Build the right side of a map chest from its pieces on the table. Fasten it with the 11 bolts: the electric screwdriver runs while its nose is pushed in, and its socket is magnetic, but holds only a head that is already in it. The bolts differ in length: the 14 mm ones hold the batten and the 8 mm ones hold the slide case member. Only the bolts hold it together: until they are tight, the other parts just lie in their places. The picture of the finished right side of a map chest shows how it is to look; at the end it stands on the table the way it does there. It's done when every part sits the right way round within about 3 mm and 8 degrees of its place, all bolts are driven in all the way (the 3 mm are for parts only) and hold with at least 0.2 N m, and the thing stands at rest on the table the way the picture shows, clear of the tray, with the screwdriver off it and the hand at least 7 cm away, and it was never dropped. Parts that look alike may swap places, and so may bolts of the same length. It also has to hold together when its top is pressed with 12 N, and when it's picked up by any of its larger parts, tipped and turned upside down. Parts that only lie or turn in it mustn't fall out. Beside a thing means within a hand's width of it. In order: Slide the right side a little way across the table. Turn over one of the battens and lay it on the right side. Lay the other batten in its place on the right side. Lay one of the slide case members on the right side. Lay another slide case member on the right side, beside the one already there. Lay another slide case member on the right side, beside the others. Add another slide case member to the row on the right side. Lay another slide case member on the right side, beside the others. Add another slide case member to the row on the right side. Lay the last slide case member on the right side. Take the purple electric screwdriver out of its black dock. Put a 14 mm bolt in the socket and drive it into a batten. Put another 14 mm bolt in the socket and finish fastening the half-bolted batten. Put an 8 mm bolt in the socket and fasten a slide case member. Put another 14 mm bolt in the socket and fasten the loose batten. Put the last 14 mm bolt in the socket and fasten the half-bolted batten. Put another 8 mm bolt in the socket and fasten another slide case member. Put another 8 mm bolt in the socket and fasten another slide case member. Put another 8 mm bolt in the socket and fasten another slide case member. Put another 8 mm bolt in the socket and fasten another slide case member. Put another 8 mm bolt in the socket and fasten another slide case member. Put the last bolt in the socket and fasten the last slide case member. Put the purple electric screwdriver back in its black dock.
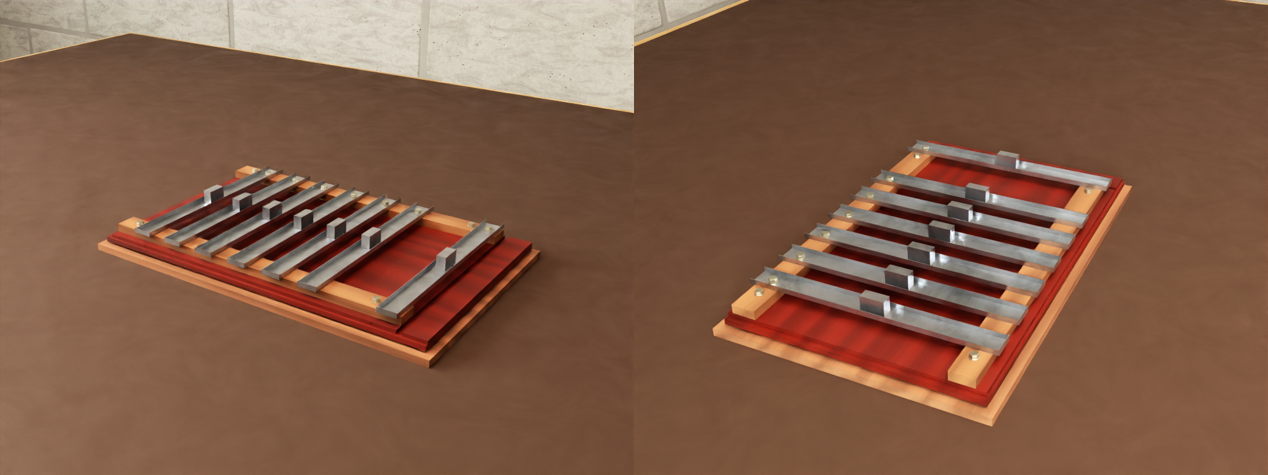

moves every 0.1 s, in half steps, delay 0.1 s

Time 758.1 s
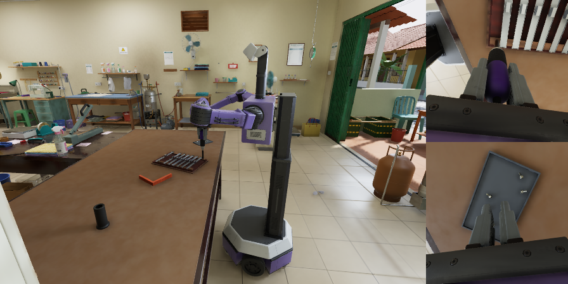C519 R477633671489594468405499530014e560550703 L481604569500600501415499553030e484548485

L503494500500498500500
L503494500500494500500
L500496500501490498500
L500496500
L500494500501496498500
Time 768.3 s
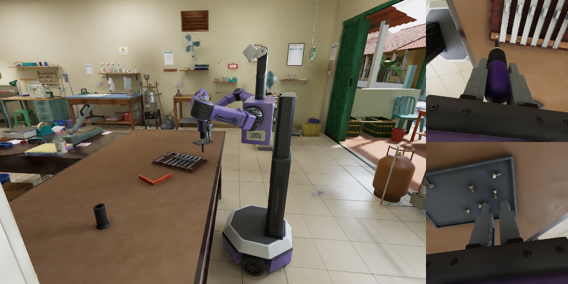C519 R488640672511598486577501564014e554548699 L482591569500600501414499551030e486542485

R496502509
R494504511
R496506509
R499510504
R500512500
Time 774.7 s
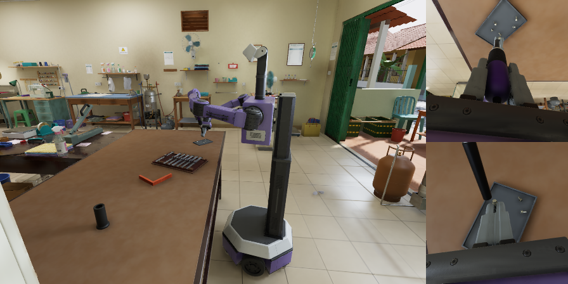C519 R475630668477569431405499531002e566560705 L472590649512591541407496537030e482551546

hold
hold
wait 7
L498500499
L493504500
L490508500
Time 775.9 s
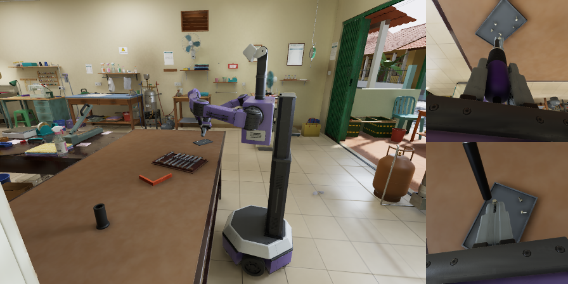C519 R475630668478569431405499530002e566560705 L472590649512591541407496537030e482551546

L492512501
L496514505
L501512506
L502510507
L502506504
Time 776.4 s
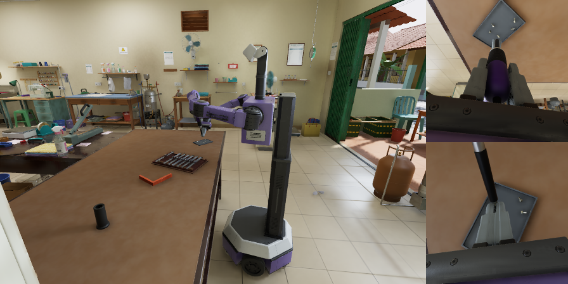C519 R475630668478569431405499530002e566560705 L471593650513591540407496537030e482552547

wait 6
R500494497
L500502500
L498502499
hold
L497504498
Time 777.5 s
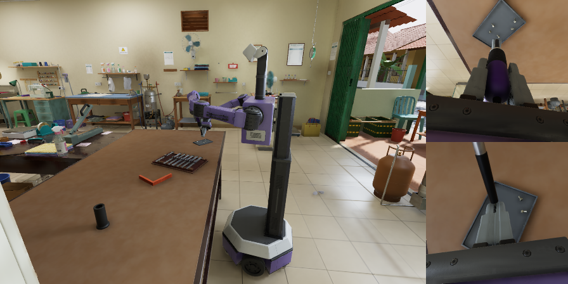C519 R476631668478570432405499530002e566560705 L471594650513591540407497537030e482552547

hold
L498502499502498501500
L500502500
L503500502
hold
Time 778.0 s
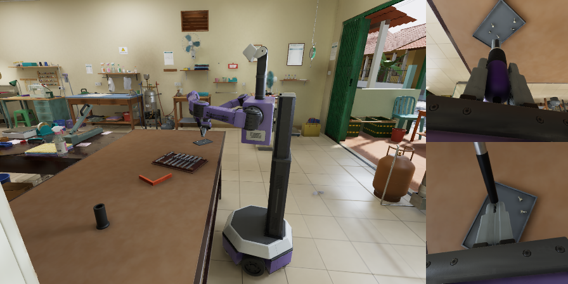C519 R475631668478570432405499530002e565560705 L470594650513590541407497537030e482553546

hold
hold
hold
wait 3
L502500501502510504500
L500500500504524511500
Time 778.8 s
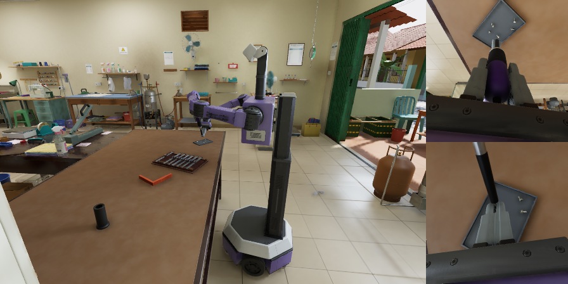C519 R475631668478570432405499530002e566560705 L471594650512591541407497536030e482552547

L500500500506536515500
L500500500508542519500e499518502
Re502502501 L500500500506534515500
L502500501504522511500
hold
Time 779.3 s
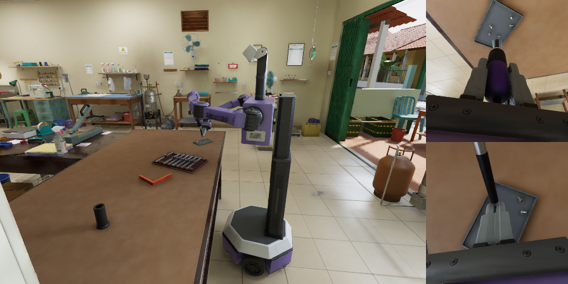C519 R475631668478570432405499530002e566561705 L470594650513591541418487556030e482554547

L502502501
hold
hold
hold
L502500501504510505500e500512500
Re500500500 L502500501504524511500
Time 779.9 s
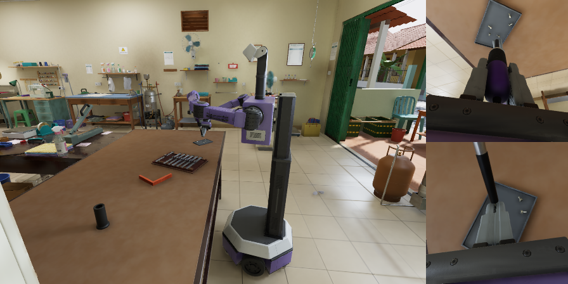C519 R475631668478569432405499530002e566560705 L470594650513591540421485559030e482554547

L502500501508538516500
L502498501508544519500
L502502501508544519500e499518502
L500500500508544519500
L502500501506534515500
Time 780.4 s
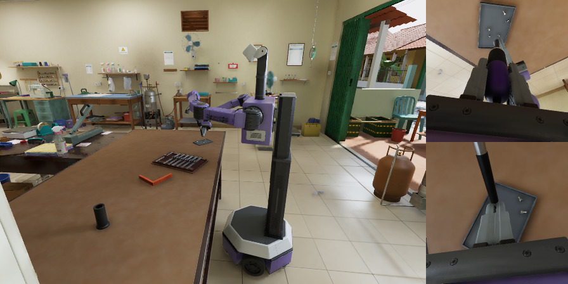C519 R475630668478569431405499530002e566560705 L470594650513591540442474577030e482555547

hold
L502500501
hold
L502500501503502500500
hold
hold
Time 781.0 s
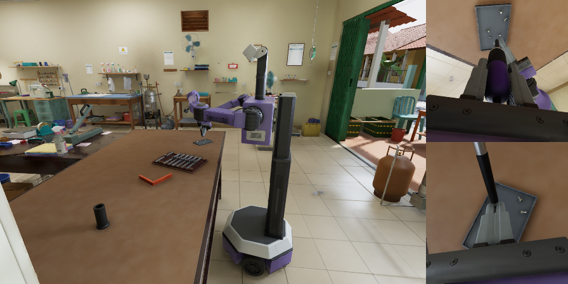C519 R475630668478569431405499530002e566560705 L470594650513591540453470583030e482557548

L502500501
L502500501502502501500
L500500500504514505500
L500498500506528512500
L500498500508540516500
L501498498508544519500
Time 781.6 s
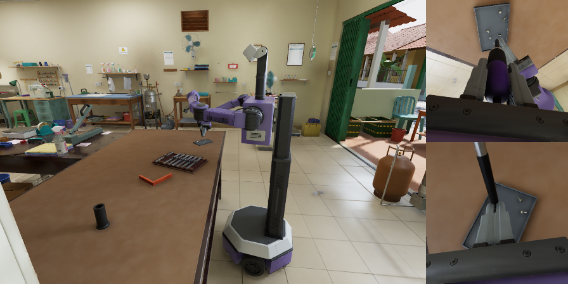C519 R475630668478569431405499530002e566560705 L470594650513590540460468586030e482557548

L501498498508544519500e500516503
Re500500500 L501498498508542519500
L500498500505530514500
hold
hold
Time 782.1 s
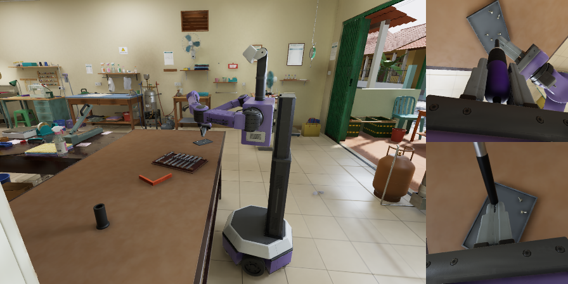C519 R475630668478569431405499530001e566561705 L470594650514590541492460591030e482559548

hold
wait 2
L501498498502502501500
L503498500502514507500e500510503
L502498501506528512500
L500498500507540518500
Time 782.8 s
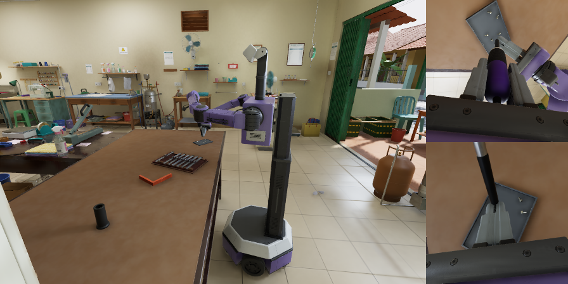C519 R475630668478569431405499530002e566560705 L470594650514590541496459591030e482559548

L500500500508544519500
L501498498507546520500
L501498498507542518500
L501498498505530514500
hold
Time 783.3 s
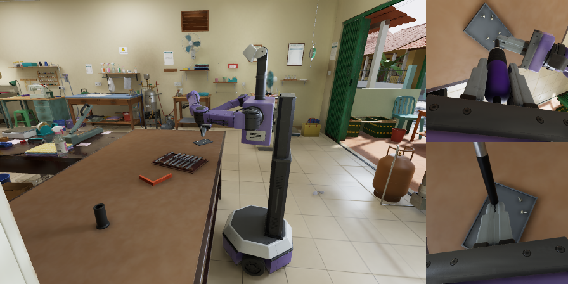C519 R475630668478569431405499530001e566560705 L470594650514590540529457585030e482561549

hold
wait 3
L500496500
L500492497
L500488497498494496500
L501486496497476488500e500496497
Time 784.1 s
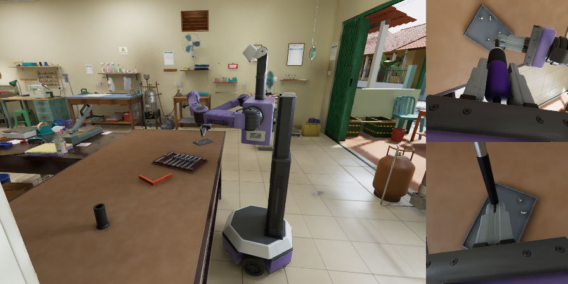C519 R475630668478569431405499530002e566560705 L470594650514590540536458583030e482561549

Re500502500 L502486494496456479500
L504490495492438474500
L504492498490430470500e498484493
L504494498490426467500
L504496498488426466500
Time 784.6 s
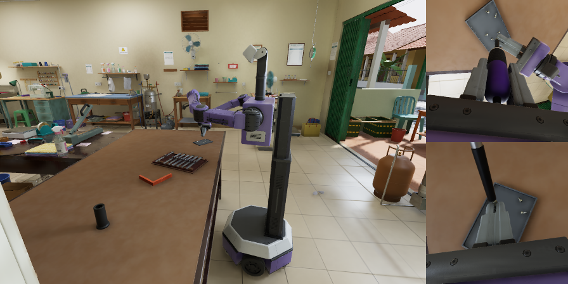C519 R475630668478569431405499530002e566561705 L470592649513590541497459591030e482559547

R500500500 L504494498490426467500e498482493
L504494498490424467500
L504494498490424467500
L504494498488424466500e498480496
Re500498500 L506494499488426466500
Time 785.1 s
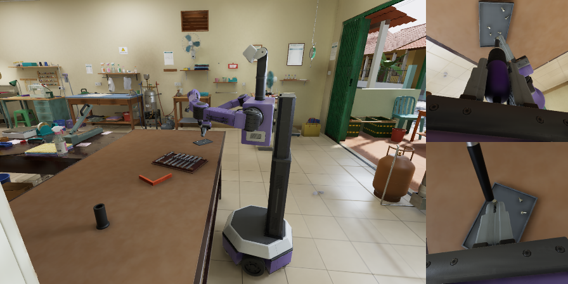C519 R475630668478569431405499530002e566561705 L471591649513590541441474576030e481555546

L506494499490428467500
L504498498492434471500
L503494500492446477500
L501496498495466486500
hold
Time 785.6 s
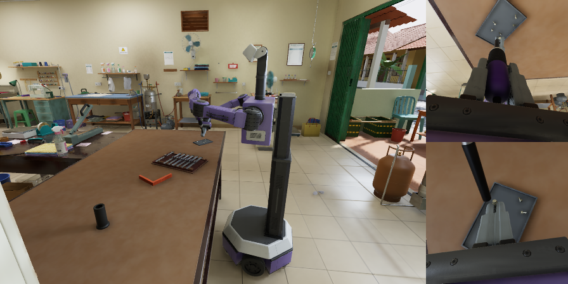C519 R475630668478569431405499530002e566560705 L472590649513590541408495540030e481552545

hold
hold
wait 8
L498500499
L493504500
L489508502
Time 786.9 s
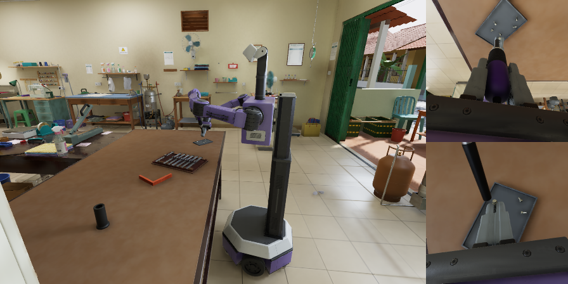C519 R475630668478569431405499530002e566560705 L472590649512591541407496537030e482551545

L490512503
L496512505
L501512506
L502510504
hold
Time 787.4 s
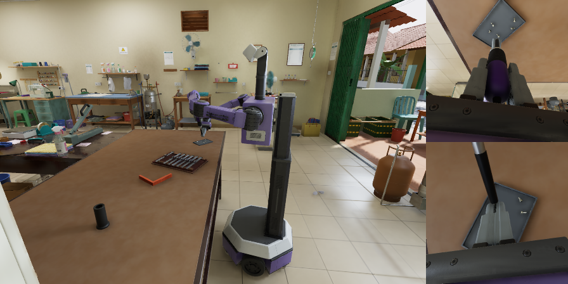C519 R475630668478569431405499530002e566560705 L471593650512590541407496537030e482552546

R501496498 L500504500
hold
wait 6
L500502500
L500502497
L498504496
